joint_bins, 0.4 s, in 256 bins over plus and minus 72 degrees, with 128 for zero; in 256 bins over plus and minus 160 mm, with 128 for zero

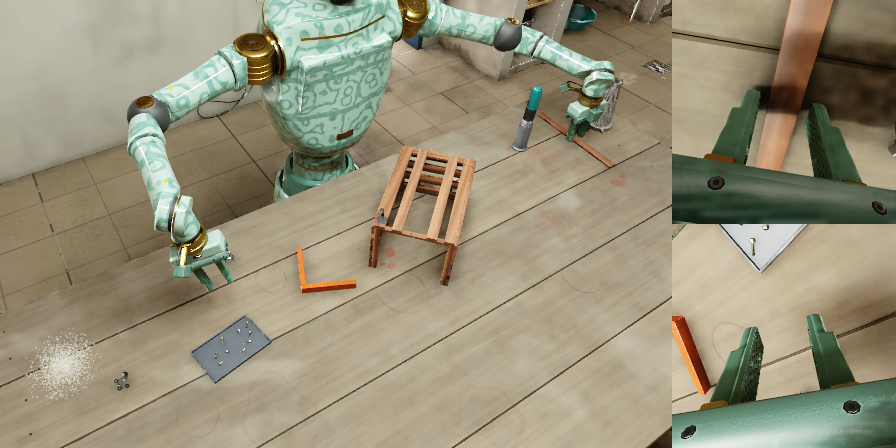R joints 90 79 -84 75 -102 88 -13, 500 -549 96, 17 22 -96, -32 -91 -27, 36. L joints 71 65 -61 44 -128 96 124, 487 652 15, 0 0 -100, 7 100 0, 38. Torso joints 232. Base. Camera 1259 -725 1038, -59 37 -72, 53 85 1

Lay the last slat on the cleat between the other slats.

128 128 128 128 128 128 128 83 128 127 128 127 128 127 128 0 128 128 128 128
